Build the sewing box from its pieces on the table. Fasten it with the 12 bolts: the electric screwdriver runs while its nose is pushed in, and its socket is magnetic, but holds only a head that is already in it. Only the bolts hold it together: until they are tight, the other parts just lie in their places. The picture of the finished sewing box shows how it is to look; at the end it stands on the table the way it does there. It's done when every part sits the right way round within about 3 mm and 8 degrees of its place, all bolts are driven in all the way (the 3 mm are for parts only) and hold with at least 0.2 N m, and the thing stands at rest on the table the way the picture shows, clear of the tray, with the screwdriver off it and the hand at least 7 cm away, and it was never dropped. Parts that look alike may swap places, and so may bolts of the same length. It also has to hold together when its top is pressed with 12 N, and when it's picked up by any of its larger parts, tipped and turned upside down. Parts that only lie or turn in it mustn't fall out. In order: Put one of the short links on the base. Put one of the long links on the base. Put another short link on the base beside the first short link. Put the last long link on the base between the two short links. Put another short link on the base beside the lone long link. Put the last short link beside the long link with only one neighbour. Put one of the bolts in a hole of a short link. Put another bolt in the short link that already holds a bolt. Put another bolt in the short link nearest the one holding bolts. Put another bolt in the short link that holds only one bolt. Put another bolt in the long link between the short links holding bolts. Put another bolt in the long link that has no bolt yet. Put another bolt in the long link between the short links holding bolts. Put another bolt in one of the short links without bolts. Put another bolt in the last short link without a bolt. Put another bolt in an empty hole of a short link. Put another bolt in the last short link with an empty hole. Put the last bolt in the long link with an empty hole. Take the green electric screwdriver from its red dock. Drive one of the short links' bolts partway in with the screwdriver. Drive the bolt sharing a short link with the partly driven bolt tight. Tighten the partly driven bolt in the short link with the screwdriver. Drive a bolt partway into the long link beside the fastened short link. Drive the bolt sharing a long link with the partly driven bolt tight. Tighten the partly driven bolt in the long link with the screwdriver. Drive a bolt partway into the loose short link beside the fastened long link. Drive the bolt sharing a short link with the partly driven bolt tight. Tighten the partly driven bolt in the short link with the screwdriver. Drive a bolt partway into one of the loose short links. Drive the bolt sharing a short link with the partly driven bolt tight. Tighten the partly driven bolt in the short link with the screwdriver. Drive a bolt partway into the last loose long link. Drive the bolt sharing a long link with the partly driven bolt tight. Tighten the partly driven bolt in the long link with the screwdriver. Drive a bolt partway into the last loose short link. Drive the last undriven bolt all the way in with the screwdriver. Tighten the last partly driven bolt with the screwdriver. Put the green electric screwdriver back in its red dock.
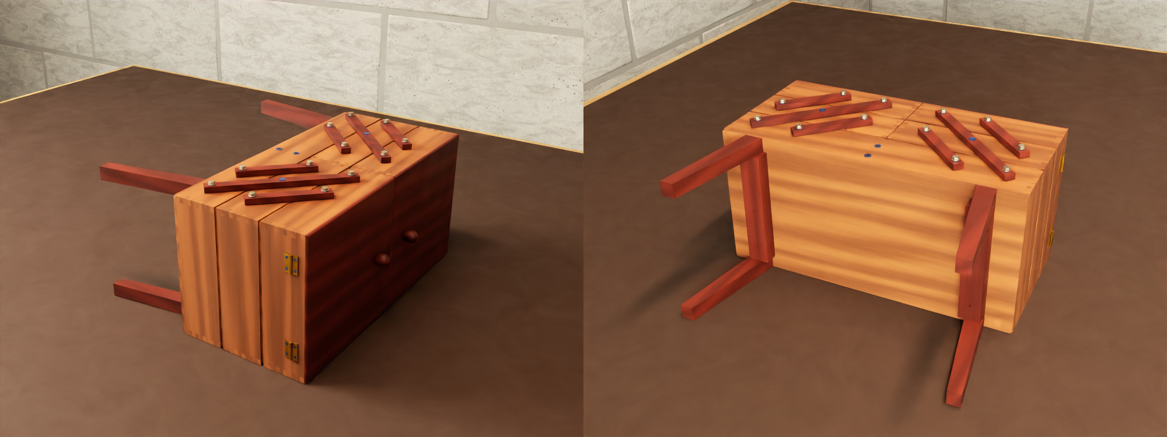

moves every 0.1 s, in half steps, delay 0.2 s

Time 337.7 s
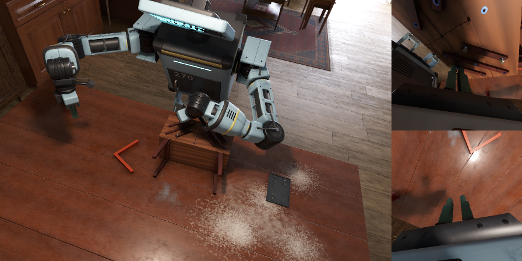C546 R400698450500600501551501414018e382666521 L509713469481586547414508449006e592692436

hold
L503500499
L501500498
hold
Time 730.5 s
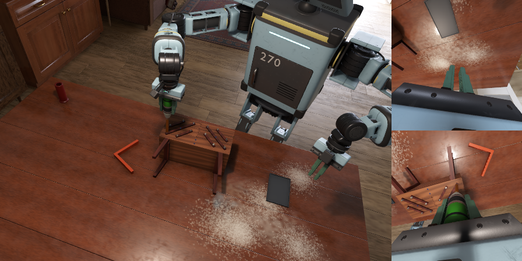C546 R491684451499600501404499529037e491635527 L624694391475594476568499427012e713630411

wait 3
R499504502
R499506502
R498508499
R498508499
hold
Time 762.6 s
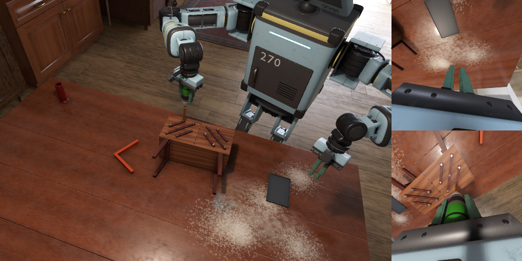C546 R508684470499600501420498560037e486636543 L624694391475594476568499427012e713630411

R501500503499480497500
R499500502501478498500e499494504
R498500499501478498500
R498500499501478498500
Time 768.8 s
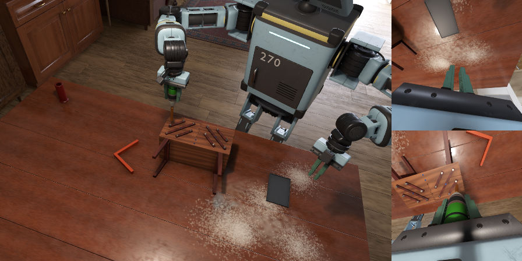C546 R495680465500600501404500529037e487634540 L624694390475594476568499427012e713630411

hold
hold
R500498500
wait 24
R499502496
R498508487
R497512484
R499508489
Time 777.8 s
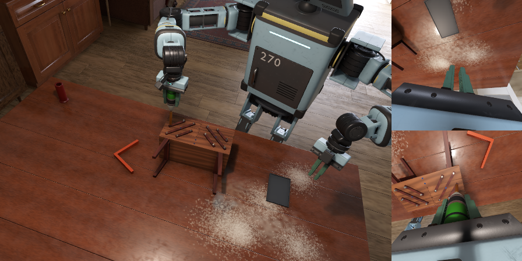C546 R494684462500600501404499529037e487634538 L624694391475594476568499427012e713630411

R499508502
hold
hold
R500506500
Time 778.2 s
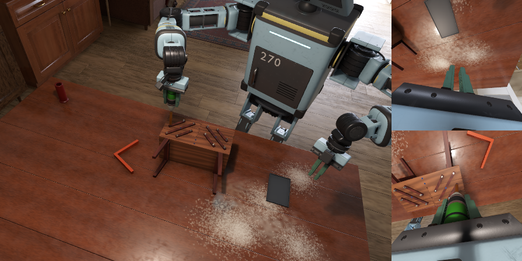C546 R494684462499600501404499529037e487635538 L624694391475594476568499427012e713630411

hold
hold
R499506502
hold
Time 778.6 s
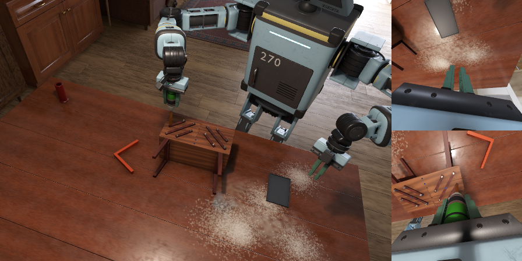C546 R494684462499600501404499529037e487635538 L624694391475594476568499427012e713630411

R499508502
hold
R500506500
hold
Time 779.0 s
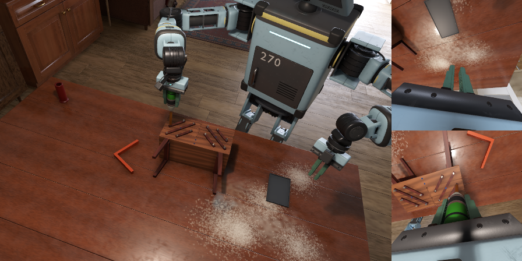C546 R494684462500600500404499529037e487635538 L624694391475594476568499427012e713630411

hold
hold
hold
R499502502
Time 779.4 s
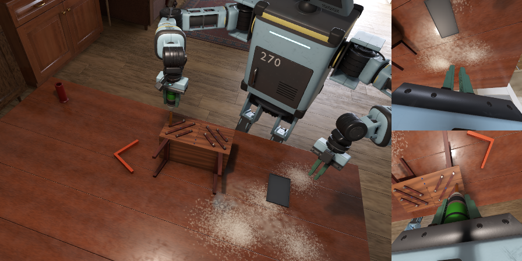C546 R494684462500600501404499529037e487635538 L624694391475594476568499427012e713630411

R499498502
R499498502
hold
hold
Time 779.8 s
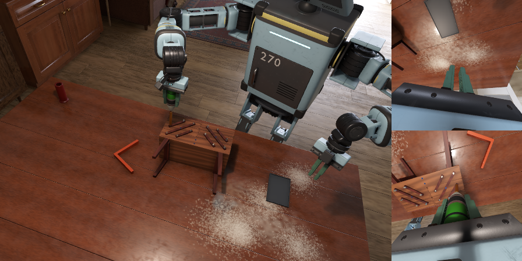C546 R494684462500600501404500529037e487635538 L624694391475594476568499427012e713630411

hold
hold
hold
hold
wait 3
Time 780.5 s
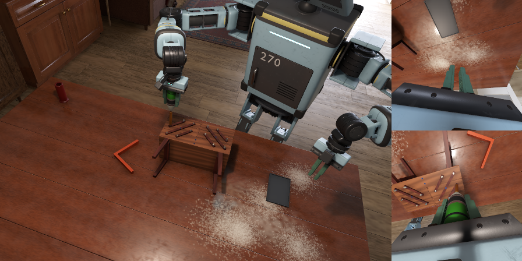C546 R494684462500600500404500529037e487635538 L624694390475594476568499427012e713630411

hold
R500506500
R498510499
R500512500
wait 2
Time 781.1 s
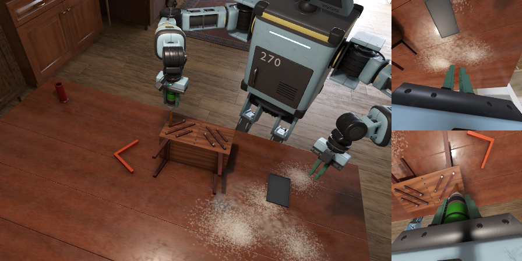C546 R494684462500600501404500529037e487635538 L624693391475594476568499427012e713630411

R500510500
hold
hold
hold
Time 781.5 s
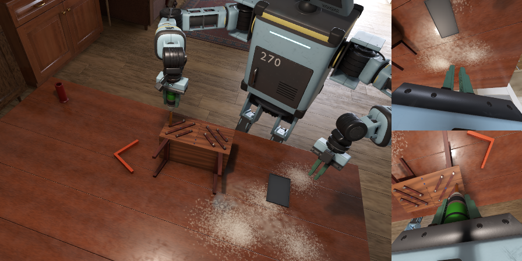C546 R494685462500600501404499529037e487635538 L624694391475594476568499427012e713630411

R497508501
R499510502
hold
hold
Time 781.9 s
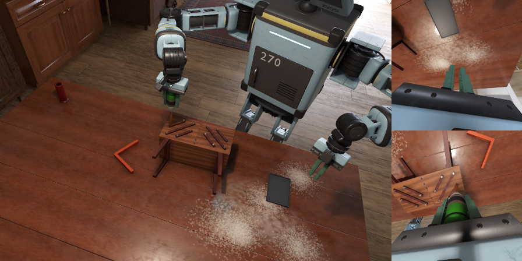C546 R494685462500600501404499529037e487635538 L624694391475594476568499427012e713630411

hold
R500510500
hold
R500510500
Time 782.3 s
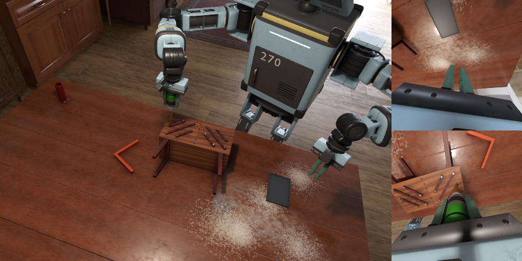C546 R494685462500600501404499529037e487635538 L624694391475594476568499427012e713630411

hold
R498512499
hold
R500512500
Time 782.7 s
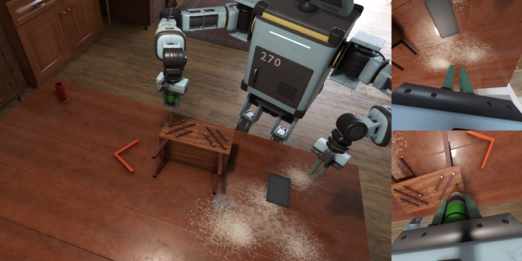C546 R494685462500600501404499529037e487635538 L624694391475594476568499427012e713630411

hold
hold
R497512501
hold
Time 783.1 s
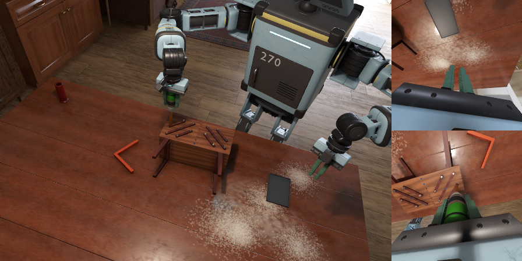C546 R494686462500600501404499529037e487635538 L624694391475594476568499427012e713630411

hold
R500512500
hold
hold
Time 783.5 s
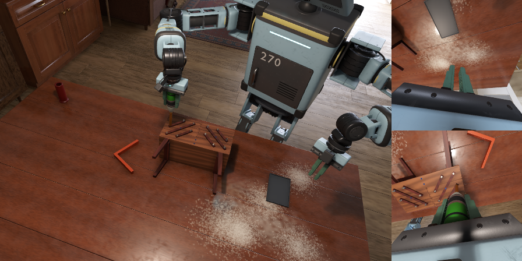C546 R494686462500600501404500529037e487635538 L624694391475594476568499427012e713630411

hold
hold
hold
hold
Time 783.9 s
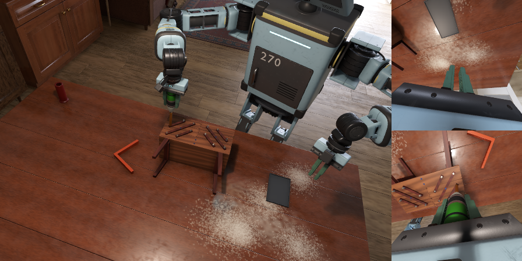C546 R494686462500600501404499529037e487636538 L624694391475594476568499427012e713630411

hold
hold
hold
hold
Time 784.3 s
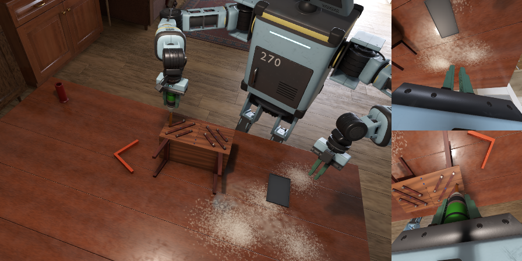C546 R494686462500600501404499528037e487636538 L624694391475594476568499427012e713630411

hold
hold
hold
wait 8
R500504500
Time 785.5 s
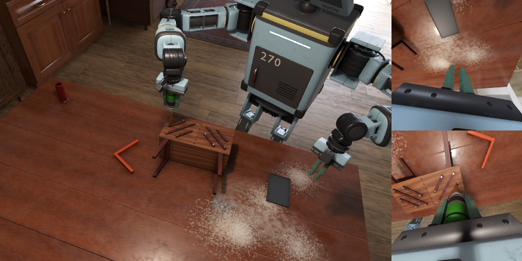C546 R494686462500600501404499529037e487636538 L624694391475594476568499427012e713630411

R499498502
R499492502
R500490500
R500490500
hold
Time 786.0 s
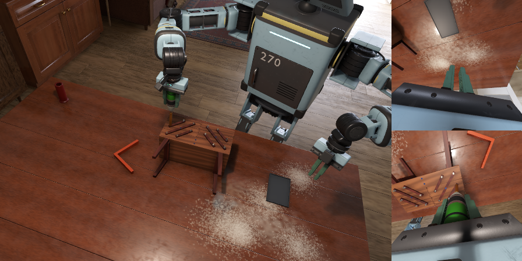C546 R494685462500600501404500529037e487635538 L624694390475594476568499427012e713630411

hold
hold
hold
hold
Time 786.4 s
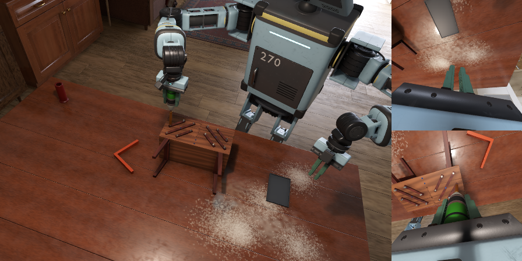C546 R494684462500600501404499529037e487635538 L624693391475594476568499427012e713630411

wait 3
R500494500
R502488501
R504484501
R509482505
R530484518
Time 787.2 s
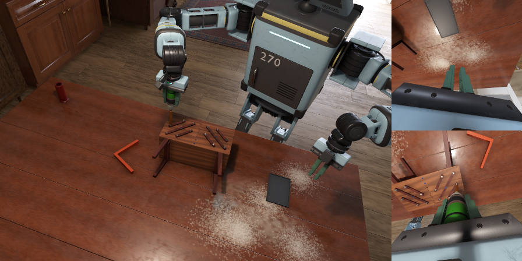C546 R494683462500600501404499529037e487634538 L624693390475594476568499427012e713630411

R551488531
R560498536
R554504534
R533510521
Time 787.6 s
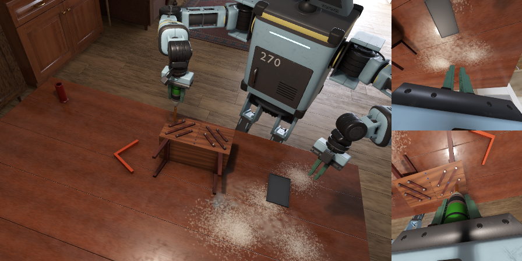C546 R500680466499600501404499529037e487633540 L624694390475594476568499427012e713630411

R514512509
R504510501
R501506498
R500502500
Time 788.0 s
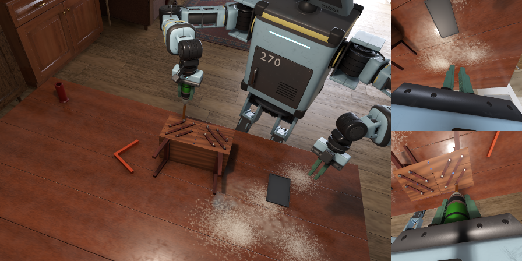C546 R508682471500600501404499529037e486635543 L624694391475594476568499427012e713630411

R500502500
R500502500
hold
R500502500
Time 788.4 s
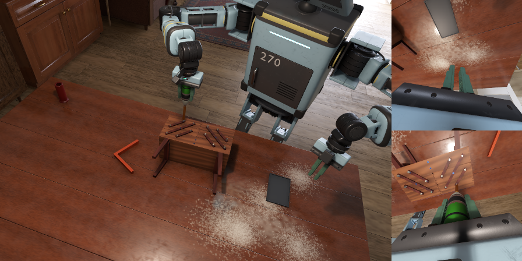C546 R508683471500600501404499529037e486635543 L624694391475594476568499427012e713630411

R500504500
R500504500
R500506500
R502508501
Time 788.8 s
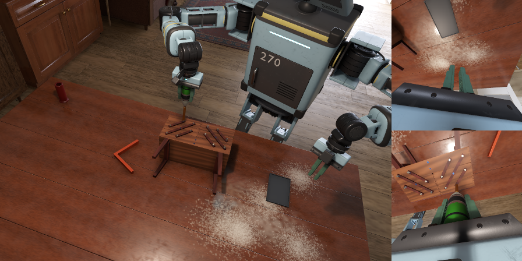C546 R508683470500600501404499529037e486635543 L624693391475594476568499427012e713630411

R502510501
R500512500
R500512500
R500510500
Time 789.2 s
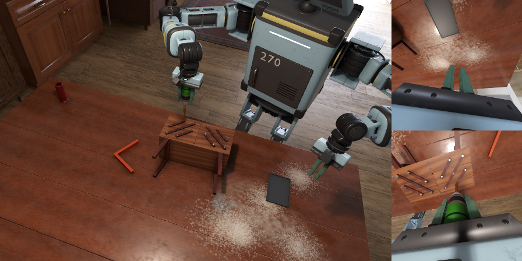C546 R508684470499600501404499529037e486636543 L624694391475594476568499427012e713630411

R500508500
hold
hold
R500508500
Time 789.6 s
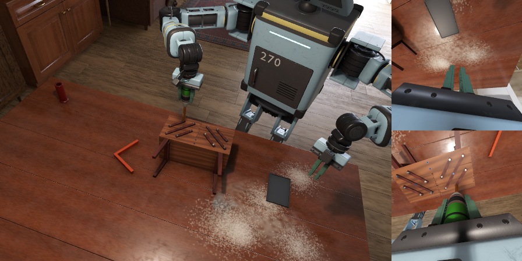C546 R508685470500600501404499529037e486636543 L624694391475594476568499427012e713630411

R500510500
hold
R499508502
R499508502
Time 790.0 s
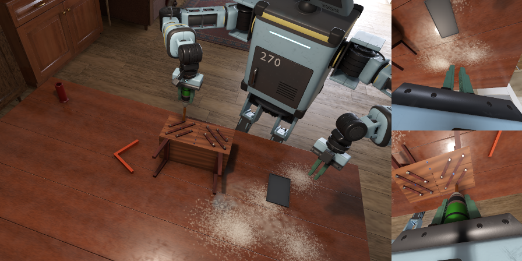C546 R508685470499600501404499529037e486636543 L624694391475594476568499427012e713630411

hold
hold
R500510500
hold
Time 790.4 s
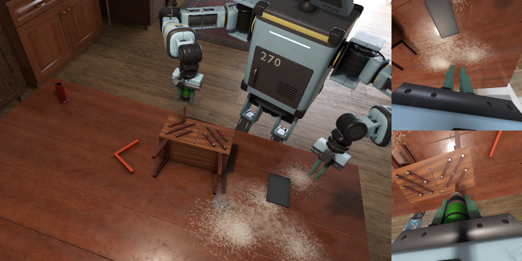C546 R508685470500600501404499529037e486636543 L624694391475594476568499427012e713630411

R500510500
hold
R500510500
hold
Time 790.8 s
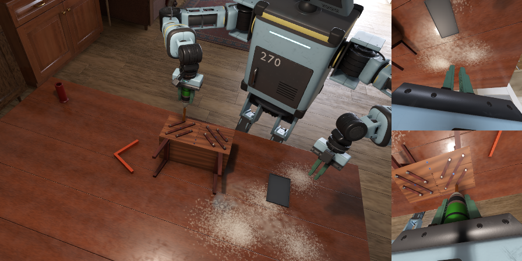C546 R508685470499600501404499529037e486636543 L624694391475594476568499427012e713630411

R500512500
hold
R500512500
hold
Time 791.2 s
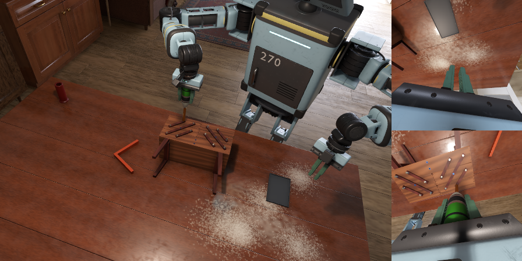C546 R508686470499600501404499529037e486636543 L624694391475594476568499427012e713630411

R500512500
hold
hold
hold
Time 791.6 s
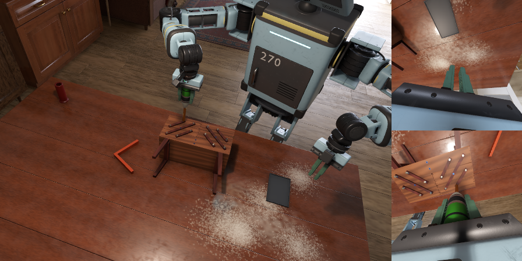C546 R508686470499600501404499529037e486636543 L624694391475594476568499427012e713630411

hold
hold
hold
hold
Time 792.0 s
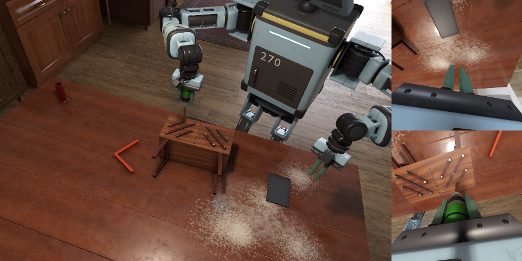C546 R508686470499600501404499529037e486636543 L624694391475594476568499427012e713630411

hold
hold
hold
hold
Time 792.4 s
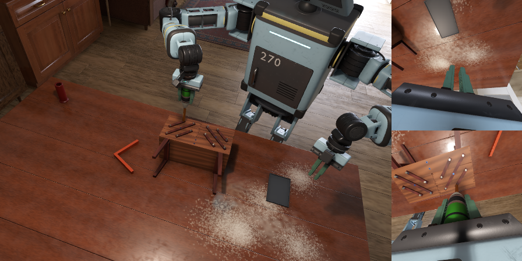C546 R508686470499600501404499529037e486637543 L624694391475594476568499427012e713630411

hold
hold
hold
hold
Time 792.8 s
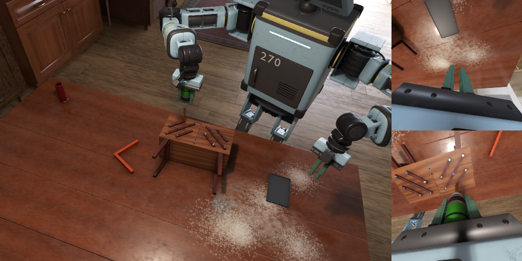C546 R508686470499600501404499529037e486637543 L624694391475594476568499427012e713630411

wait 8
R500508500
R500502500
R500496500
R500492500
R500490500
R500490500
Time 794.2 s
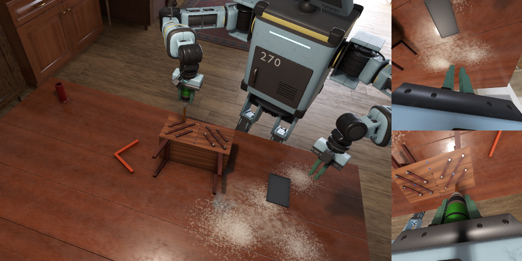C546 R508685470499600501404499529037e486636543 L624694391475594476568499427012e713630411

hold
hold
hold
hold
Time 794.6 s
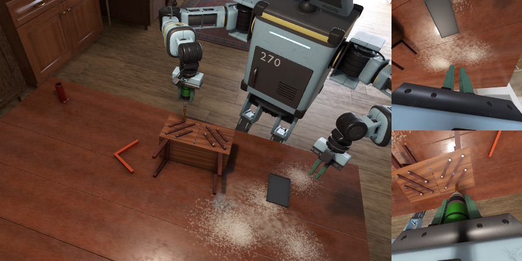C546 R508684470500600501404499529037e486636543 L624693391475594476568499427012e713630411

hold
hold
hold
hold
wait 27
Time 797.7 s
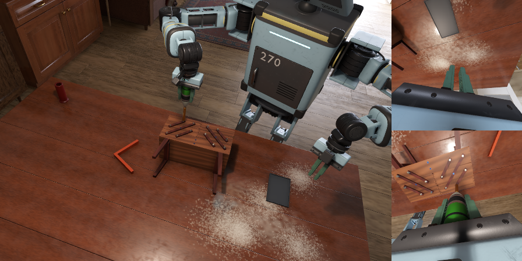C546 R508684470500600501404499529037e486636543 L624694391475594476568499427012e713630411

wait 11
R500496500
R500490500
R502486501
R504484499
R513482493
R531484481
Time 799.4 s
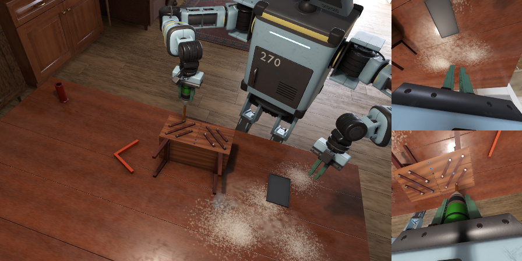C546 R508682470500600501404499529037e486635543 L624694391475594476568499427012e713630411

R550488468e508490454
R565494460
R573496456
R573498456
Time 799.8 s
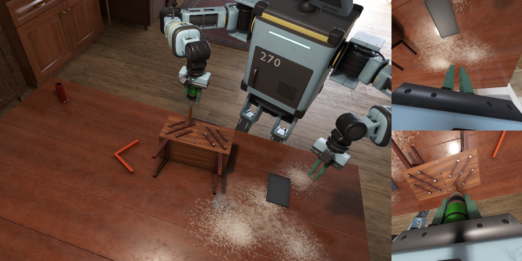C546 R516680465500600501404499529037e487634537 L624694391476594476568499427012e713630411

R565500460
R545500470
R526500483
R511500493
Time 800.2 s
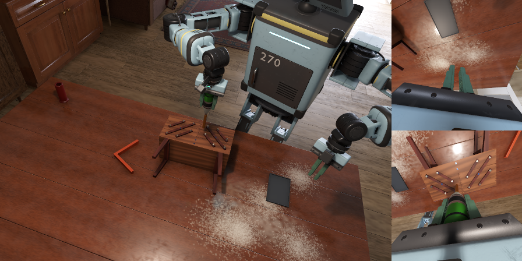C546 R531680456499600501404499529037e492634523 L624694390475594476568499427012e713630411

hold
hold
hold
hold
hold
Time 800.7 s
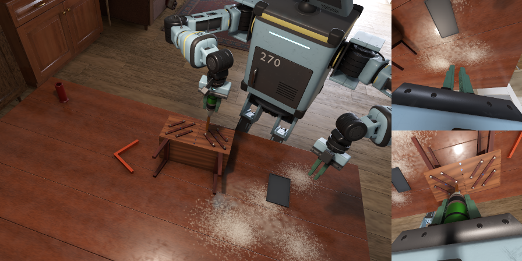C546 R533680455500600501404499529037e494634520 L624694390475594476568499427012e713630411

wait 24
R499502496
R496508486
R495510484
R495506490
R499502496
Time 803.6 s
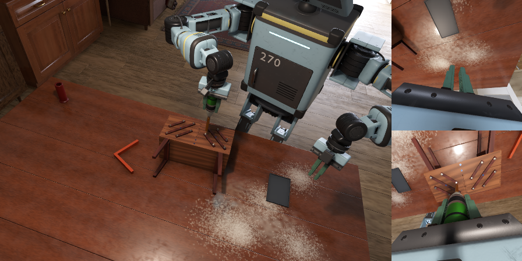C546 R533681453500600501404499529037e494634519 L624694391475594476568499427012e713630411

R500502500
R500502500
hold
R501500498
